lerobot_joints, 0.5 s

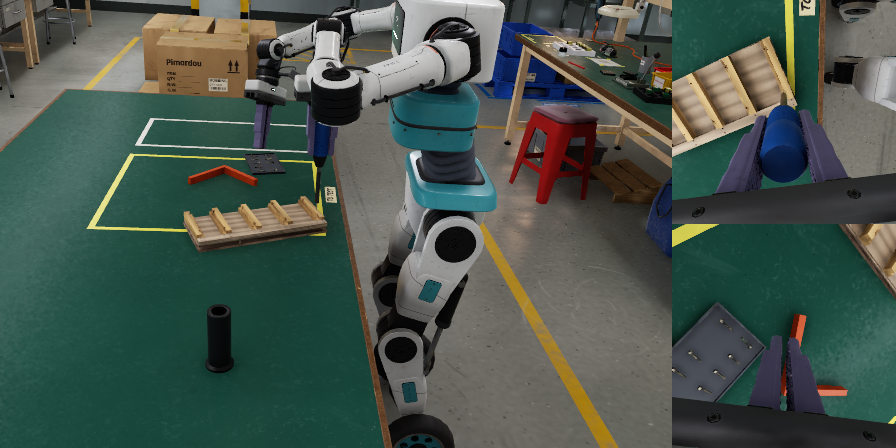R joints 67 50 -83 99 -92 62 -101, 473 -148 94, 6 41 -91, 55 75 37, 6. L joints 77 42 -77 134 -94 100 10, 306 139 201, 0 0 -100, -98 -18 0, 35. Torso joints 395. Base. Camera 314 1519 724, -4 -89 -46, -100 0 7
{"right_j1.pos": 67.0, "right_j2.pos": 49.8, "right_j3.pos": -82.8, "right_j4.pos": 98.7, "right_j5.pos": -91.6, "right_j6.pos": 62.2, "right_j7.pos": -101.3, "right_grip.pos": 5, "left_j1.pos": 77.4, "left_j2.pos": 42.4, "left_j3.pos": -77.0, "left_j4.pos": 134.1, "left_j5.pos": -93.9, "left_j6.pos": 99.6, "left_j7.pos": 10.4, "left_grip.pos": 28, "t1.pos": 395.4, "forward.pos": 0.0, "left.pos": 0.0, "turn_left.pos": 0.0}

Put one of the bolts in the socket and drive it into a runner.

{"right_j1.pos": 70.0, "right_j2.pos": 48.8, "right_j3.pos": -85.9, "right_j4.pos": 98.0, "right_j5.pos": -96.2, "right_j6.pos": 69.3, "right_j7.pos": -117.2, "right_grip.pos": 6, "left_j1.pos": 77.5, "left_j2.pos": 42.3, "left_j3.pos": -76.9, "left_j4.pos": 134.0, "left_j5.pos": -93.7, "left_j6.pos": 99.6, "left_j7.pos": 10.4, "left_grip.pos": 0, "t1.pos": 395.5, "forward.pos": -0.1, "left.pos": 0.0, "turn_left.pos": 0.0}
